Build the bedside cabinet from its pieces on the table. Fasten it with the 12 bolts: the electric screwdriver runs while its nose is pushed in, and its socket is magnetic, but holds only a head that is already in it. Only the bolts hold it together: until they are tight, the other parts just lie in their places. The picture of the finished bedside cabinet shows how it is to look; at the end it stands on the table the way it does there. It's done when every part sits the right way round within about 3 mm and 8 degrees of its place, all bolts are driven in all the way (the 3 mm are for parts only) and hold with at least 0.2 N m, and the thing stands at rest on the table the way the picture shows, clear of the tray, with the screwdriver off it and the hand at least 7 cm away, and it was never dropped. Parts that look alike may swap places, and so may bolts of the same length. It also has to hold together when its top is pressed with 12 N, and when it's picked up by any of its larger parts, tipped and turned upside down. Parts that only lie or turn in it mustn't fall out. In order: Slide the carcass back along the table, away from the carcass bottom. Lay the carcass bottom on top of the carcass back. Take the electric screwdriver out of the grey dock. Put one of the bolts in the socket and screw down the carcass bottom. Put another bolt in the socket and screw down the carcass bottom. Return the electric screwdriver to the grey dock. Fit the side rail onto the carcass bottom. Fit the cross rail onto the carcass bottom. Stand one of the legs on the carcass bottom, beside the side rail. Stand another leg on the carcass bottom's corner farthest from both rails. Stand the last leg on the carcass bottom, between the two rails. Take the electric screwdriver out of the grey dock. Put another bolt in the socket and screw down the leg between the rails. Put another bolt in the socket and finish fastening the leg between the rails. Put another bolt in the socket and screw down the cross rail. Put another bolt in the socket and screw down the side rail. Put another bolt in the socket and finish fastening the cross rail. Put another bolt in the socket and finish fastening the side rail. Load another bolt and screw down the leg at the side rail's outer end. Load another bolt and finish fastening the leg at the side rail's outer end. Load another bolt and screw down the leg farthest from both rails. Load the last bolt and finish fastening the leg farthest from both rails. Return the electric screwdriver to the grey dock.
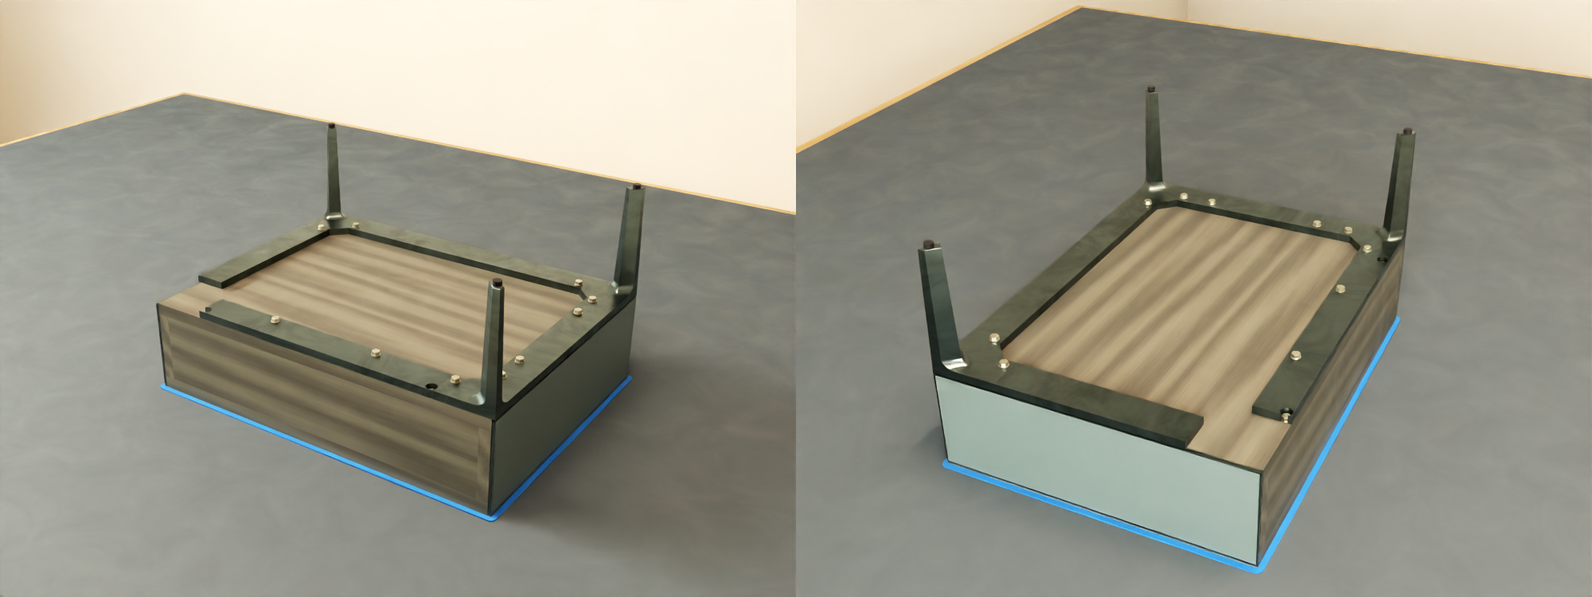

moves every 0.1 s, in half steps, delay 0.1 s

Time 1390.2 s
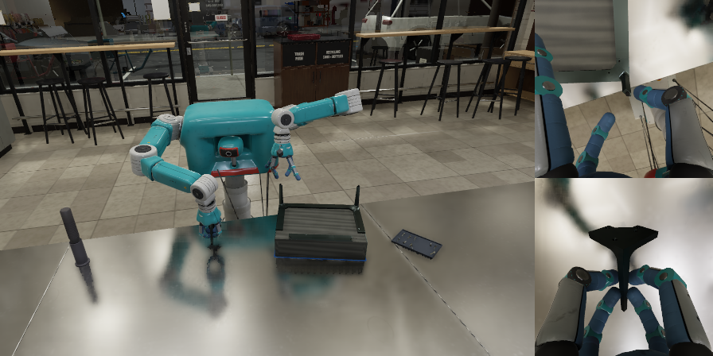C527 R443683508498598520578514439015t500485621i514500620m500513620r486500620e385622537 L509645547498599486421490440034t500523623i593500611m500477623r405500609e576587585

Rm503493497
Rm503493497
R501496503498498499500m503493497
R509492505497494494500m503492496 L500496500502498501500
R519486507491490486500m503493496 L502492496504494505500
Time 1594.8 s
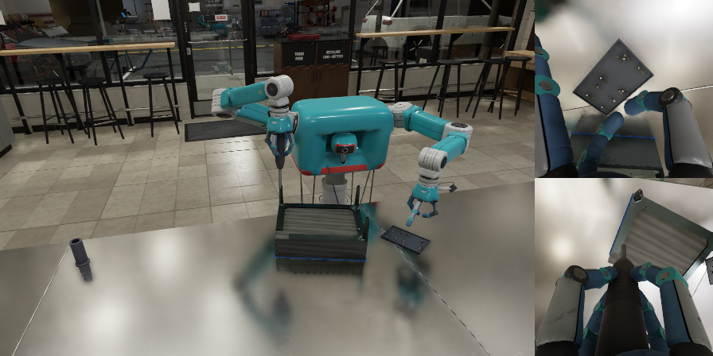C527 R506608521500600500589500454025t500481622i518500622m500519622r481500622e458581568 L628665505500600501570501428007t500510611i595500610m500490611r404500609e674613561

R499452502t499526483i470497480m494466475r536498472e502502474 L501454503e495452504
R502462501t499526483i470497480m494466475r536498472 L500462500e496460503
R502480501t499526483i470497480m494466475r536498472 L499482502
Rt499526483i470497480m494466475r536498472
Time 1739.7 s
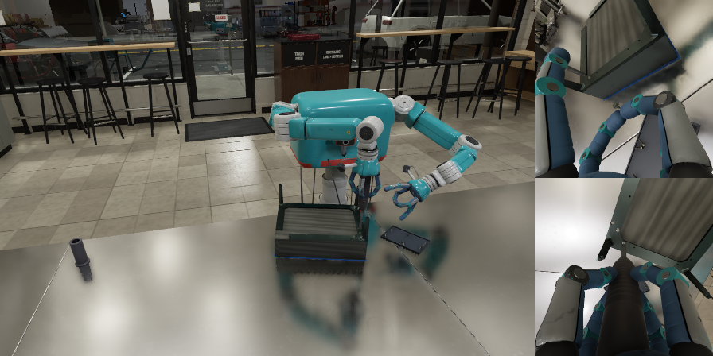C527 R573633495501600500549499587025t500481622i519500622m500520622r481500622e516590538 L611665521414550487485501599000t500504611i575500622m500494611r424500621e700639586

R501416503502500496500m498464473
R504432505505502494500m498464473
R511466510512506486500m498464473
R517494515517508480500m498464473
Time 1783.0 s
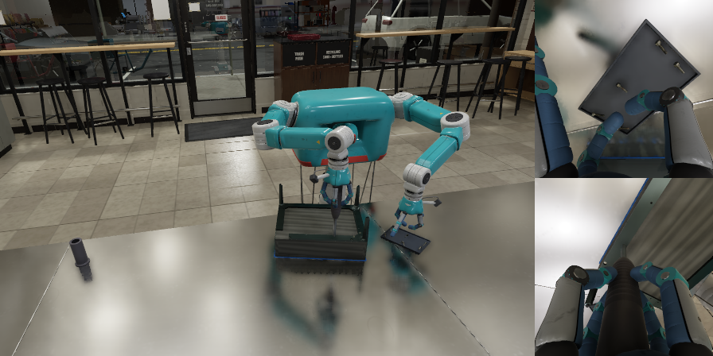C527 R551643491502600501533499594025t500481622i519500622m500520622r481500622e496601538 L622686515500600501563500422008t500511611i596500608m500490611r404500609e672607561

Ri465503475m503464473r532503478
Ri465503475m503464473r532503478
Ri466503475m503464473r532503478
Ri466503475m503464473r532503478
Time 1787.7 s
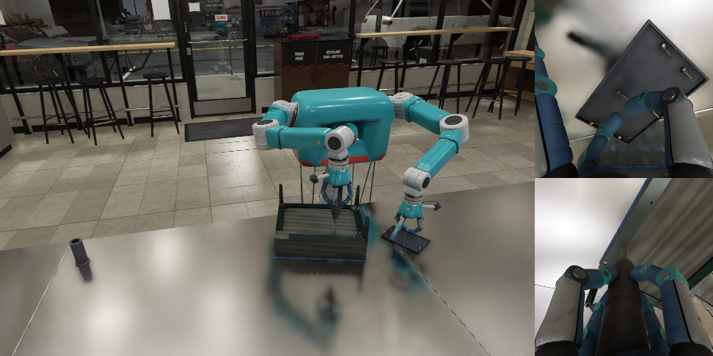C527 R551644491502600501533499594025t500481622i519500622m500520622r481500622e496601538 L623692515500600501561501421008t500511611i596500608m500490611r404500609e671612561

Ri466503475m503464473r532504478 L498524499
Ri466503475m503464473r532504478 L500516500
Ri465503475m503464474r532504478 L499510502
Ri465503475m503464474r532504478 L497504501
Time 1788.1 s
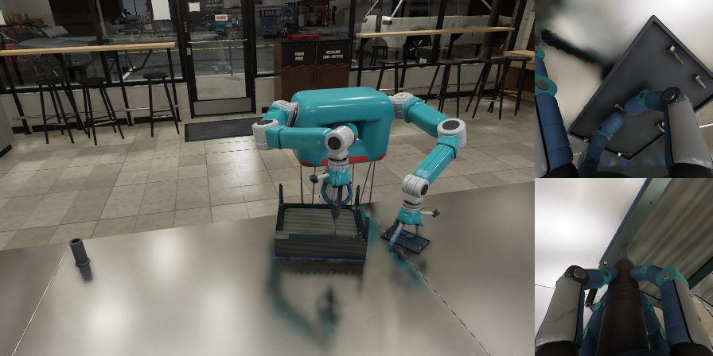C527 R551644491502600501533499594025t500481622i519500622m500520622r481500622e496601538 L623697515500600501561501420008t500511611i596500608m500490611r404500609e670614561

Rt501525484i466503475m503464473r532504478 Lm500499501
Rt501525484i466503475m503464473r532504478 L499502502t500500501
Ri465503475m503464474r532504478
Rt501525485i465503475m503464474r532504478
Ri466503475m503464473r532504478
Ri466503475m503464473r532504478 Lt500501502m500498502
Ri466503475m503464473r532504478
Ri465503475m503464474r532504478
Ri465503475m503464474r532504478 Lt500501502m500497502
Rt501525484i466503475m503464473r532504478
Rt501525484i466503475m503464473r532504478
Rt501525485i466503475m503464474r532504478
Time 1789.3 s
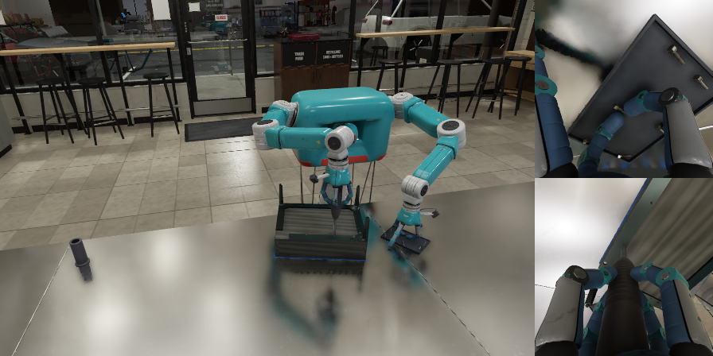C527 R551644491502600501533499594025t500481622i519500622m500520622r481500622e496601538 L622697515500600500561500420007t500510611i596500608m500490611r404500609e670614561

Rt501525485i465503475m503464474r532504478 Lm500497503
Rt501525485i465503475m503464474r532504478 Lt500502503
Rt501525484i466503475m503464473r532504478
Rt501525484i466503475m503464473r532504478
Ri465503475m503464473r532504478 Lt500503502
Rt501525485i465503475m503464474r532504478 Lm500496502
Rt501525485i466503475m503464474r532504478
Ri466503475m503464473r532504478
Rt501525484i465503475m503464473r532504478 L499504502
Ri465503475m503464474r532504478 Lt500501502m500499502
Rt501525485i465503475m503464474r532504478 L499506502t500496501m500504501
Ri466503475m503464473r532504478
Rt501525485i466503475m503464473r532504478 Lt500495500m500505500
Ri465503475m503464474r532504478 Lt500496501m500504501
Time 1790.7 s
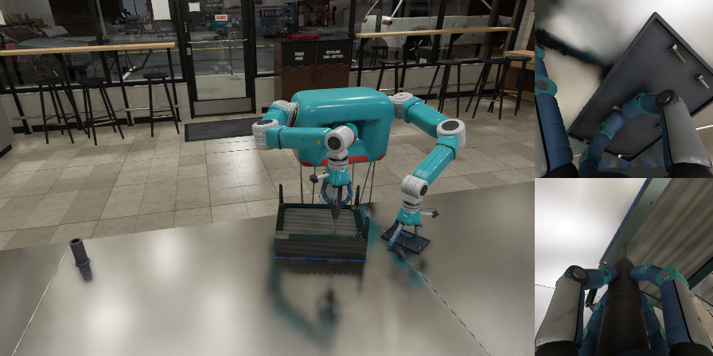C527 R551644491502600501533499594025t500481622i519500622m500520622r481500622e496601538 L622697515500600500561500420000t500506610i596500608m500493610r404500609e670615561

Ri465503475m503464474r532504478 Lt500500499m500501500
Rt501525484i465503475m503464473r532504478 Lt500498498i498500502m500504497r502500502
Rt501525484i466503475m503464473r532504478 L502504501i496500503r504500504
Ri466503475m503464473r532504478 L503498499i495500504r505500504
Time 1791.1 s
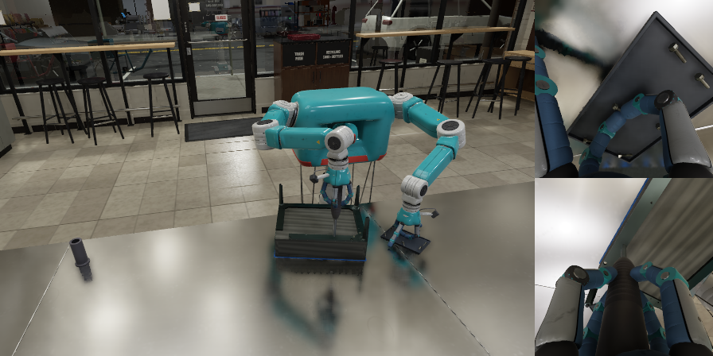C527 R551644491502600501533499594025t500481622i519500622m500520622r481500622e496601538 L622698515500600500560500420000t500505610i595500610m500494610r405500610e670615561

Rt501525485i466503475m503464474r532504478 L502492501i495500504m500505497r505500504
Rt501525485i465503475m503464474r532504478 L500486500t500496498i495500504m500506497r505500504
Rt501525485i466503475m503464474r532504478 L498480499i495500504m500506496r505500504
Rt501525485i466503475m503464474r532504478 L501476498i494500504r506500504
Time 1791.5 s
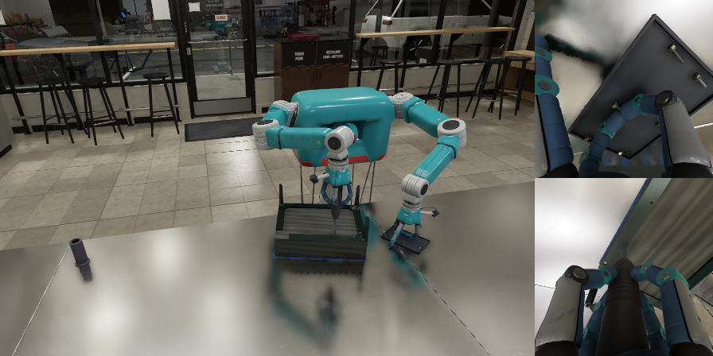C527 R551644491502600501533499594025t500481622i518500622m500520622r481500622e496601538 L622696515500600501560500420000t500505610i590500614m500494610r410500614e670614561

Rt501525485i465503475m503464474r532504478 L503474499t500496497i494500504m500507495r504500503
Rt501525485i465503475m503464474r532504478 L502474501i495500503
Rt501525484i466504475m503464473r532504478 L500482500i495500503r503500502
Rt501525484i466504475m503464473r532504478 Li496500502r501500501
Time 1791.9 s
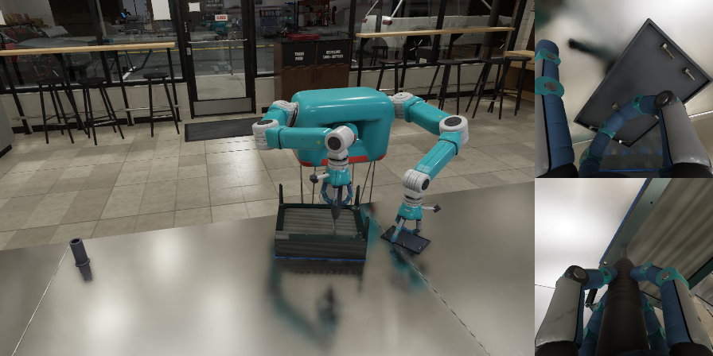C527 R551644491502600501533499594025t500481622i518500622m500520622r481500622e496601538 L623691515500600501561500420000t500505610i583500618m500494610r415500617e672610561

Rt501525485i465504475m503464474r532504478 Li496500502
Rt501525485i465504475m503464474r532504478 L500496500i497500502
Rt501525485i466504475m503464474r532504478 Li497500502
Ri466504475m503464473r532504478
Rt501525485i466504475m503464474r532504478 Li499500500
Rt501525485i465504475m503464474r532504478 Li501500499
Rt501525485i465504475m503464474r532504478 Li501500499
Rt501525485i466504475m503464474r532504478 Li499500500
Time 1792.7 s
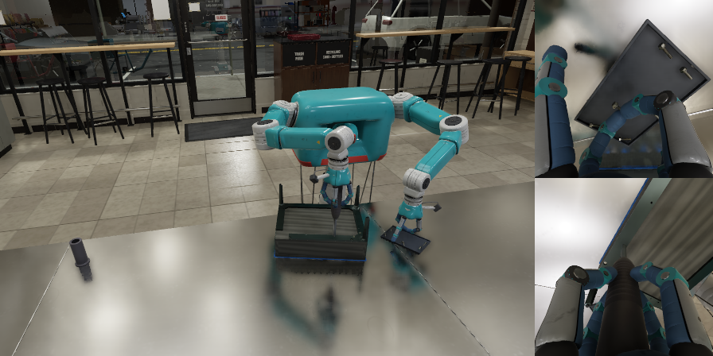C527 R551644491502600501533499594025t500481622i519500622m500520622r481500622e496601538 L623691515500600501561501420000t500505610i577500621m500494610r416500618e672610561

Rt501525484i466504475m503464473r532504478 Li498500501
Rt501525485i466504475m503464474r532504478 Li497500501
Rt501525485i465504475m503464474r532504478
Rt501525485i465504475m503464474r532504478
Rt501525485i466504475m503464474r532504478
Rt501525484i466504475m503464473r532504478
Rt501525485i466504475m503464474r532504478
Rt501525485i465504475m503464474r532504478
Rt501525485i465504475m503464474r532504478
Rt501525485i466504475m503464474r532504478
Rt501525484i466504475m503464473r532504478
Rt501525485i466504475m503464474r532504478
Rt501525485i465504475m503464474r532504478
Rt501525485i465504475m503464474r532504478
Rt501525485i466504475m503464474r532504478
Rt501525484i466504475m503464473r532504478
Rt501525485i466504475m503464474r532504478
Rt501525485i465504475m503464474r532504478 L498496499
Rt501525485i465504475m503464474r532504478 L498490499500504500500
Rt501525485i466504475m503464474r532504478 L497486501499510502500
Rt501525485i466504475m503464474r532504478 L498486504495518504500
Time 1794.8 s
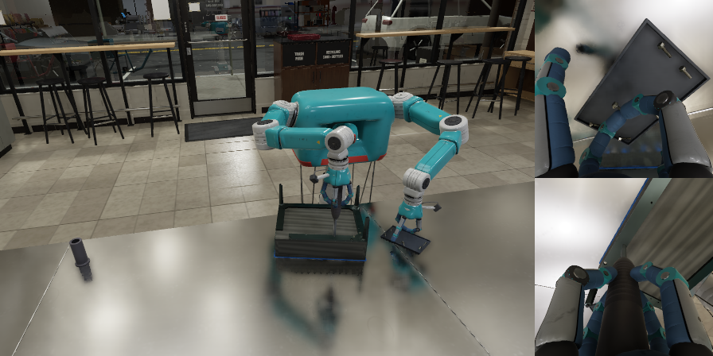C527 R551644491502600501533499594025t500481622i518500622m500520622r481500622e496601538 L623690515500600501559501419000t500505610i575500622m500494610r416500618e672610561

Rt501525485i465504475m503464474r532504478 L496488503495526506500
Rt501525485i465504475m503464474r532504478 L496490503494532508500
Rt501525484i466504475m503464473r532504478 L496492503494534508500
Rt501525485i466504475m503464474r532504478 L496490503492534507500
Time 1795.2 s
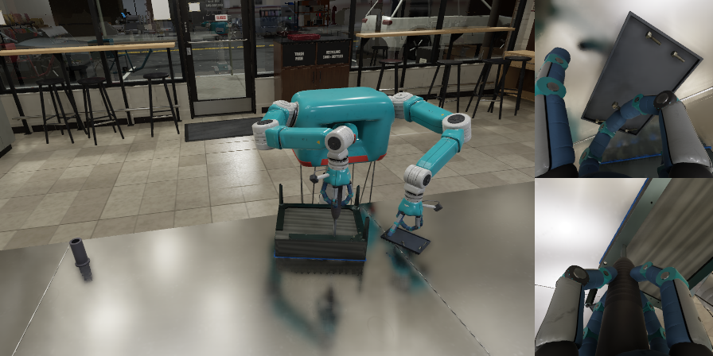C527 R551644491502600501533499594025t500481622i518500622m500520622r481500622e496601538 L622688515495600497541499409000t500505610i575500622m500494610r416500618e676609563

Rt501525485i466504475m503464474r532504478 L498490504492534507500
Rt501525485i465504475m503464474r532504478 L496490503493534510500
Rt501525485i465504475m503464474r532504478 L496488503494534508500
Rt501525484i466504475m503464473r532504478 L495488504494534508500
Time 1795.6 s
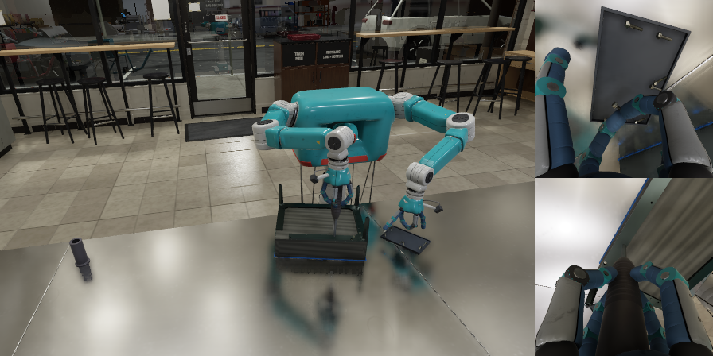C527 R551644491502600501533499594025t500481622i519500622m500520622r481500622e496601538 L621686516487599493516495401000t500505610i575500622m500494610r416500618e680609564

Rt501525484i466504475m503464473r532504478 L495488504494534508500
Rt501525485i465504475m503464474r532504478 L496488503494534508500
Rt501525485i466504475m503464474r532504478 L496488503492534507500
Rt501525485i466504475m503464474r532504478 L497488501491534509500
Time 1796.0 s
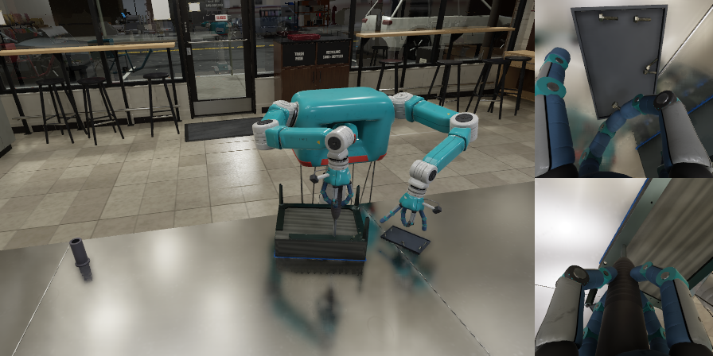C527 R551644491502600501533499594025t500481622i519500622m500520622r481500622e496601538 L620684517480598492490490401000t500505610i575500622m500494610r416500618e684610566

Rt501525485i466504475m503464474r532504478 L497490501493534510500
Rt501525485i465504475m503464474r532504478 L496490503494534508500
Rt501525485i466504475m503464474r532504478 L497488501492534507500
Rt501525485i466504475m503464474r532504478 L497490501492534507500
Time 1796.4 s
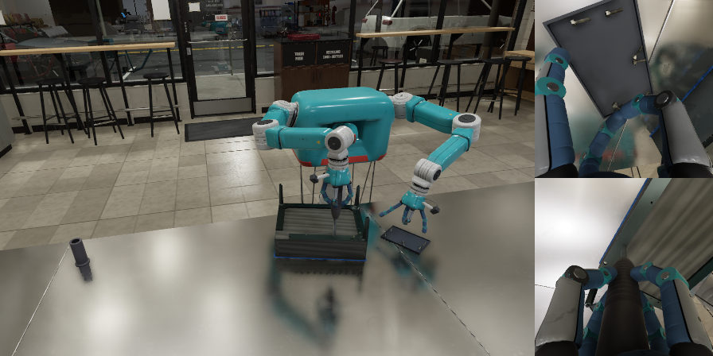C527 R551644491502600501533499594025t500481622i518500622m500520622r481500622e496601538 L619682517472596493465483408000t500505610i575500622m500494610r416500618e687611568

Rt501525485i465504475m503464474r532504478 L498492504490534506500
Rt501525485i465504475m503464474r532504478 L498490504487532507500
Rt501525485i466504475m503464474r532504478 L495490504485532508500
Rt501525485i466504475m503464474r532504478 L496490503483530507500
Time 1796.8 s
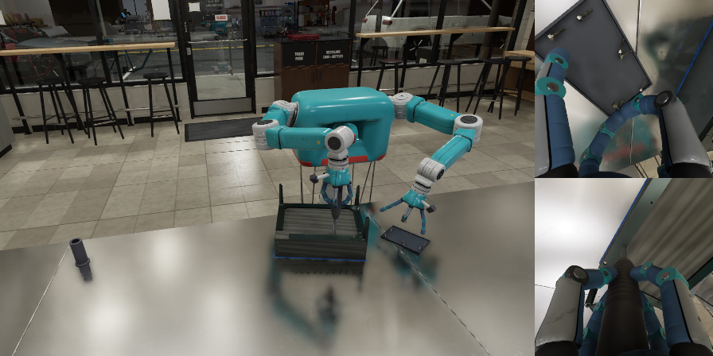C527 R551644491502600501533499594025t500481622i518500622m500520622r481500622e496601538 L619681518466594493447475419000t500505610i575500622m500494610r416500618e688612569

Rt501525485i466504475m503464474r532504478 L496490503483530507500
Rt501525485i465504475m503464474r532504478 L496488503481530506500
Rt501525485i465504475m503464474r532504479 L496488503481530506500
Rt501525485i466504475m503464474r532504478 L499490502481530506500
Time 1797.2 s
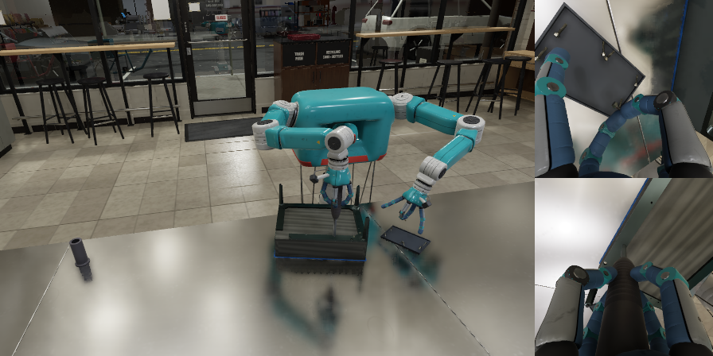C527 R551644491502600501533499594025t500481622i519500622m500520622r481500622e496601538 L618679518458590489430460441000t500505610i575500622m500494610r416500618e693614572

Rt501525485i466504475m503464474r532504478 L497488501481530506500
Rt501525485i466504475m503464474r532504478 L497488501481530506500
Rt501525485i466504475m503464474r532504478 L496488503483530507500
Rt501525485i465504475m503464474r532504478 L496488503483530507500
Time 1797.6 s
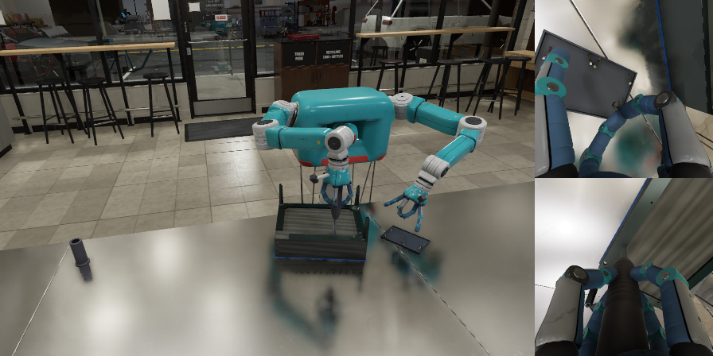C527 R551644491502600501533499594025t500481622i519500622m500520622r481500622e496601538 L617677518453587486422451462000t500505610i575500622m500494610r416500618e695615573

Rt501525485i465504475m503464474r532504478 L496488503481530506500e508502506
Rt501525485i466504475m503464474r532504478 L495490502481530506500
Rt501525485i466504475m503464474r532504478 L495488502481530506500
Rt501525485i466504475m503464474r532504478 L495490502483530507500
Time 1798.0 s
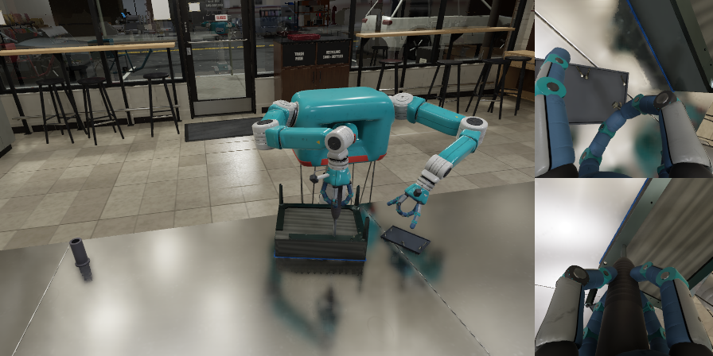C527 R551644491502600501533499594025t500481622i519500622m500520622r481500622e496601538 L616675519445582487418443491000t500505610i575500622m500494610r416500618e697618575

Rt501525485i465504475m503464474r532504478 L496490503481530506500
Rt501525485i465504475m503464474r532504478 L496490503479530505500
Rt501524484i466504475m503464474r532504478 L497490501479528505500
Rt501525485i466504475m503464474r532504478 L497490501479526505500
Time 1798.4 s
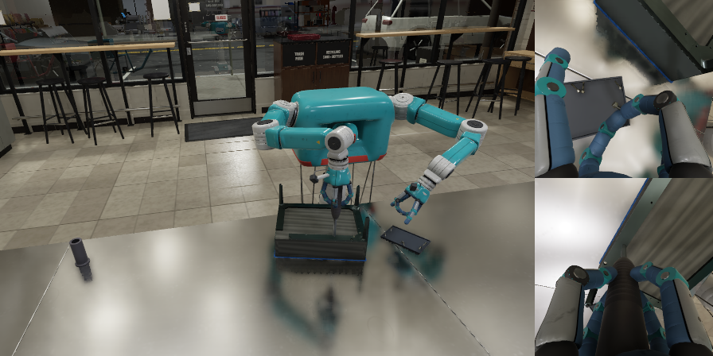C527 R551644491502600501533499594025t500481622i518500622m500520622r481500622e496601538 L615673519439578488421441515000t500505610i575500622m500494610r416500618e698620577

Rt501525485i466504475m503464474r532504478 L496490503477524506500
Rt501524485i466504475m503464474r532504478 L495490504472524506500
Rt501524485i465504475m503464474r532504478 L495490504472524506500
Rt501524485i466504475m503464474r532504478 L496490503473522504500
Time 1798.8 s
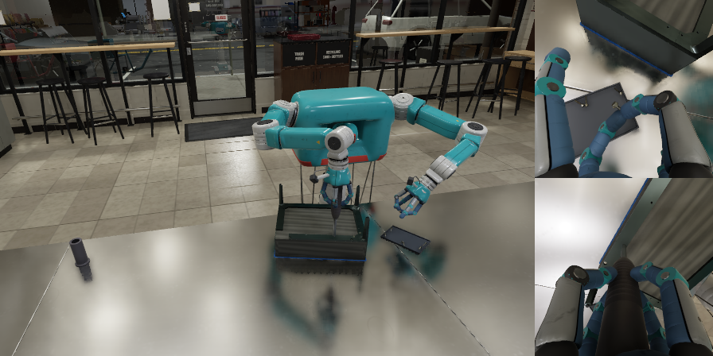C527 R551644491502600501533499594025t500481622i519500622m500520622r481500622e496601538 L615672520434573486429443541000t500505610i575500622m500494610r416500618e699623579

Rt501524485i466504475m503464474r532504478 L495488502473522504500
Rt501524485i466504475m503464474r532504478 L495490502473522504500
Rt501524485i465504475m503464474r532504478 L495490502472522506500
Rt501524485i465504475m503464474r532504478 L496490503472522506500
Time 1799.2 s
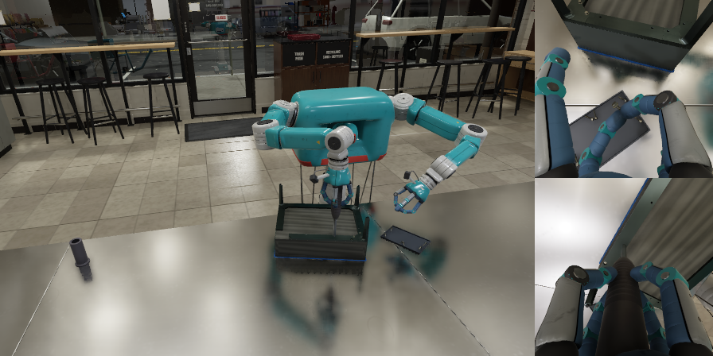C527 R551644491502600501533499594025t500481622i519500622m500520622r481500622e496601538 L614670520429568483439452563000t500505610i575500622m500494610r416500618e701626581

Rt501524485i466504475m503464474r532504478 L496490503472522506500
Ri466504475m503464473r532504478 L496490503473522504500
Rt501524485i466504475m503464474r532504478 L496488503473522504500
Rt501524485i465504475m503464474r532504478 L496490503472524506500
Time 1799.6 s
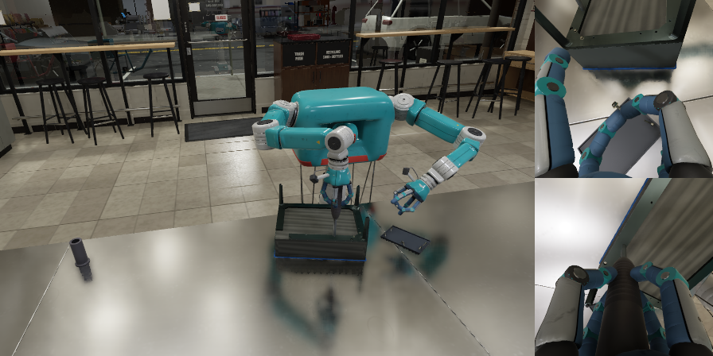C527 R551644491502600501533499594025t500481622i519500622m500520622r481500622e496601538 L613668521423561482455468583000t500505610i575500622m500494610r416500618e702631584

Rt501524485i465504475m503464474r532504478 L497490501472524506500
Rt501524485i466504475m503464474r532504478 L497490501473522504500
Ri466504475m503464473r532504478 L495490502473522504500
Rt501524485i466504475m503464474r532504478 L496492503475520505500
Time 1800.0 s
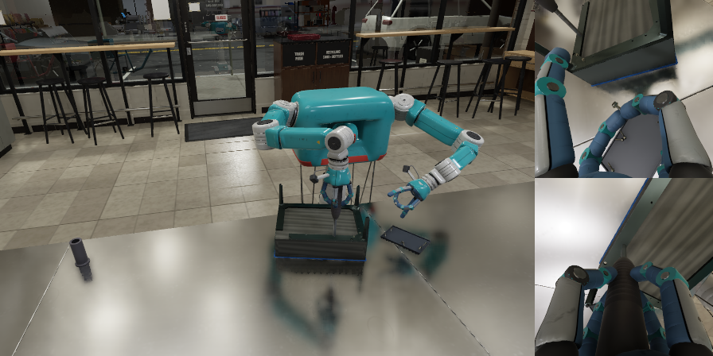C527 R551644491502600501533499594025t500481622i519500622m500520622r481500622e496601538 L612666521418555484472485595000t500505610i575500622m500494610r416500618e701636585

Rt501524485i465504475m503464474r532504478 L497492501478518504500
Rt501524485i465504475m503464474r532504478 L498492504483514502500
Ri466504475m503464473r532504478 L498492504490508502500
Rt501524485i466504475m503464474r532504478
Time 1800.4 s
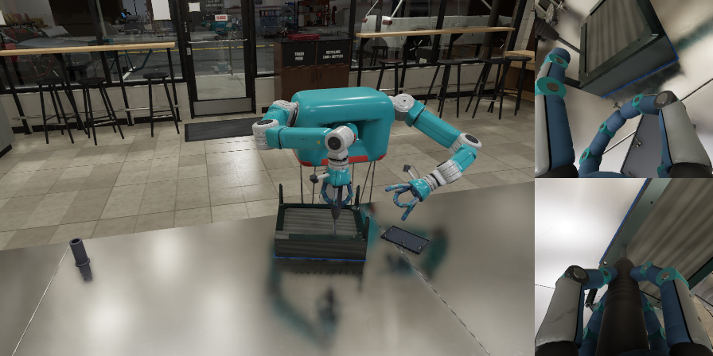C527 R551644491502600501533499594025t500481622i518500622m500520622r481500622e496601538 L611665521415550486483499599000t500505610i575500622m500494610r416500618e700638586

Rt501524485i465504475m503464474r532504478
Rt501524485i466504475m503464474r532504478
Rt501524485i466504475m503464474r532504478
Rt501524485i466504475m503464474r532504478
Rt501524485i465504475m503464474r532504478
Rt501524485i465504475m503464474r532504478
Rt501524485i466504475m503464474r532504478
Rt501524485i466504475m503464474r532504478
Rt501524485i466504475m503464474r532504478
Rt501524485i465504475m503464474r532504478
Rt501524485i465504475m503464474r532504478
Rt501524485i466504475m504464474r532504478
Rt501524485i466504475m504464474r532504478
Rt501524485i466504475m504464474r532504478
Rt501524485i465504475m504464474r532504478
Rt501524485i465504475m504464474r532504478
Rt501524485i466504475m504464474r532504478
R497508501t501524485i466504475m504464474r532504478
R499498502t501524485i466504475m504464474r532504478
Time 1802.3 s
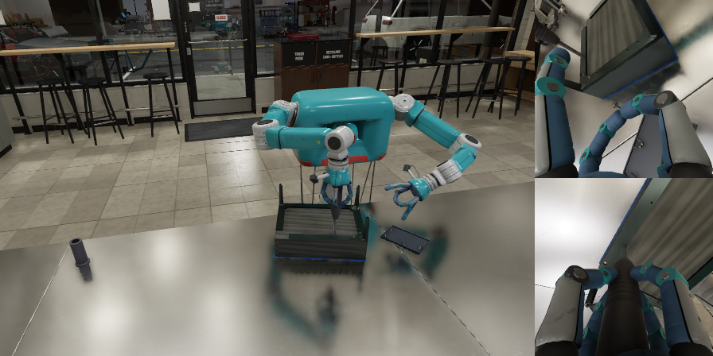C527 R551644491502600501533499594025t500481622i518500622m500520622r481500622e496601538 L611664522414550486484500599000t500505610i575500622m500494610r416500618e700638586

R503482504501500498500t501524485i465504474m504464474r532504478
R514464507505500494500t501524485i465504474m503464473r532504478
R534452513510500485500t501525485i465504474m503463471r532504478
R555452524514500478500t501524485i465504474m503463472r532504478
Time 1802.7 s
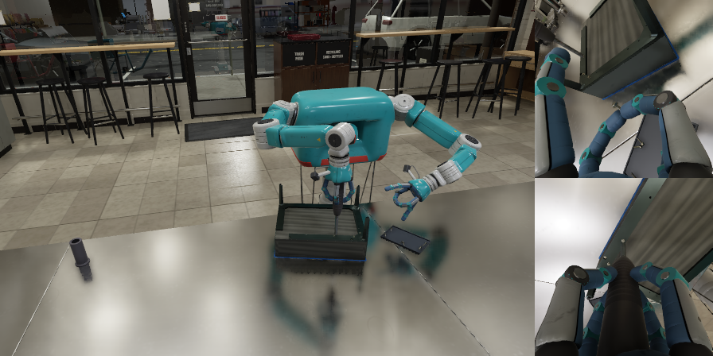C527 R553639491505600504533495594025t500481622i518500622m500520622r481500622e497600538 L611664521414550487484500599000t500505610i575500622m500494610r416500618e700638586

R565468531519500472500t501524485i465504474m503463472r532504478
R566472530520500470500t501524485i465504474m503464473r532504478
R565474527520500470500t501524485i465504474m503463472r532504478
R567472528520498470500t501524485i465504474m503463472r532504478 L499498502
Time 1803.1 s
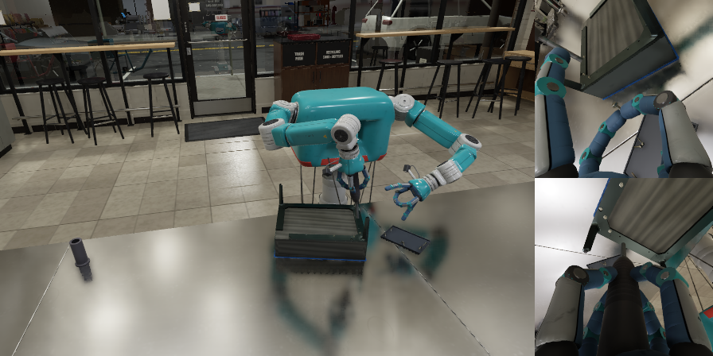C527 R570632499528594520529472592025t500481622i518500622m500520622r481500622e504601537 L611664521414550486484500599000t500505610i575500622m500494610r416500618e700638586

R567474528520500470500t501524485i465504474m503463472r532504478
R564476524519500472500t501524485i465504474m503463472r532504478
R555478520517500475500t501524485i465504474m503463472r532504478e525508500
R537482515511500483500t501524485i465504474m503463472r532504478
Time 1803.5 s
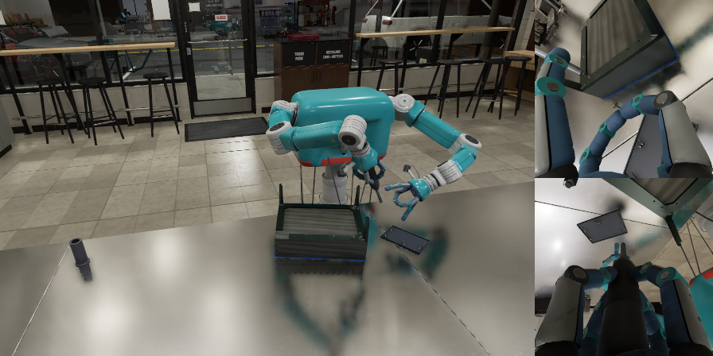C527 R584627504546582533521453586025t500481622i518500622m500520622r481500622e511604537 L611665521414550487484500599000t500505610i575500622m500494610r416500618e700638586

R522486509506500489500t501524485i465504474m503463472r532504478
Rt501524485i465504474m503463472r532504478
R503496504501500498500t501524485i465504474m503463472r532504478
R499496502t501524485i465504474m503463472r532504478
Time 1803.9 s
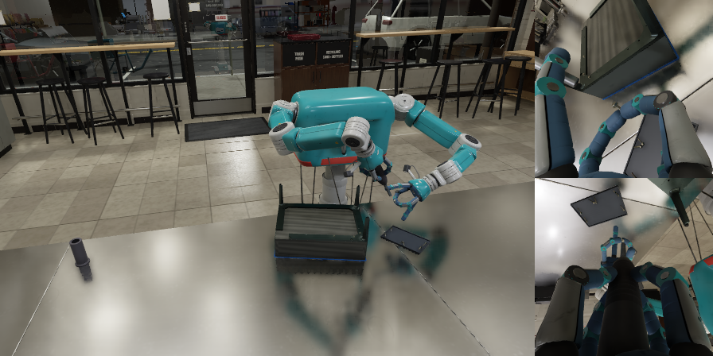C527 R587626505550579536518450585025t500481622i518500622m500520622r481500622e512605537 L611665521414550487484500599000t500505610i575500622m500494610r416500618e700638586

Rt501524485i465504474m503463472r532504478
Rt501524485i465504474m503463472r532504478
Rt501524485i465504474m503463472r532504478
Rt501524485i465504474m503463472r532504478
Rt501524485i465504474m503463472r532504478
Rt501524485i465504474m503463472r532504478
Rt501524485i465504474m503463472r532504478
Rt501524485i465504474m503463472r532504478
Rt501524485i465504474m503463472r532504478
Rt501524485i465504474m503463472r532504478
Rt501524485i465504474m503463472r532504478
Rt501524485i465504474m503463472r532504478
Rt501524485i465504474m503463472r532504478
Rt501524485i465504474m503463472r532504478
Rt501524485i465504474m503463472r532504478
Rt501524485i465504474m503463472r532504478
Rt501524485i465504474m503463472r532504478
Rt501524485i465504474m503463472r532504478
Rt501524485i465504474m503463472r532504478
Rt501524485i465504474m503463472r532504478
Rt501524485i465504474m503463472r532504478
Rt501524485i465504474m503463472r532504478
Rt501524485i465504474m503463472r532504478
Rt501524485i465504474m503463472r532504478
Rt501524485i465504474m503463472r532504478
Rt501524485i465504474m503463472r532504478
Rt501524485i465504474m503463472r532504478
Rt501524485i465504474m503463472r532504478
Rt501524485i465504474m503463471r532504477
Rt501524485i465504474m503463471r532504477
Rt501524485i465504474m503463472r532504478
Rt501524485i465504474m503463472r532504478
Rt501524485i465504474m503463472r532504478
Rt501524485i465504474m503463471r532504477
Rt501524485i465504474m503463471r532504477
Rt501524485i465504474m503463472r532504478
Rt501524485i465504474m503463472r532504478
Rt501524485i465504474m503463472r532504478
Rt501524485i465504474m503463471r532504477
Rt501524485i465504474m503463471r532504477
Rt501524485i465504474m503463471r532504477
Rt501524485i465504474m503463472r532504478
Rt501524485i465504474m503463472r532504478
Rt501524485i465504474m503463471r532504477
Rt501524485i465504474m503463471r532504477
Rt501524485i465504474m503463471r532504477
Rt501524485i465504474m503463472r532504478
Rt501524485i465504474m503463472r532504478
Rt501524485i465504474m503463471r532504477
Rt501524485i465504474m503463471r532504477
Rt501524485i465504474m503463471r532504477
Rt501524485i465504474m503463471r532504477
Rt501524485i465504474m503463471r532504477
Rt501524485i465504474m503463471r532504477
Rt501524485i465504474m503463471r532504477
Rt501524485i465504474m503463471r532504477
Rt501524485i465504474m503463471r532504477
Rt501524485i465504474m503463471r532504477
Rt501524485i465504474m503463471r532504477
Rt501524485i465504474m503463471r532504477
Rt501524485i465504474m503463471r532504477
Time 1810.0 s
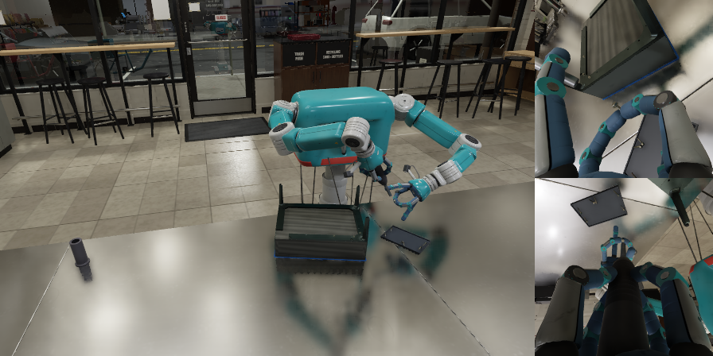C527 R587626505550579536518450585025t500481622i518500622m500520622r481500622e512605537 L611665521414550487484500599000t500505610i575500622m500494610r416500618e700638586

Rt501524485i465504474m503463471r532504477
Rt501524485i465504474m503463471r532504477
Rt501524485i465504474m503463471r532504477
Rt501524485i465504474m503463471r532504477
Rt501524485i465504474m503463471r532504477
Rt501524485i465504474m503463471r532504477
Rt501524485i465504474m503463471r532504477
R501496503t501524485i465504474m503463471r532504477
R504498505504504502500t501524485i465504474m503463471r532504477
R508502506505508503500t501524485i465504474m503463471r532505477
R512504511508514506500t501524485i465504474m503463471r532505477
R513506514510516507500t501524485i465504474m503463471r532505477
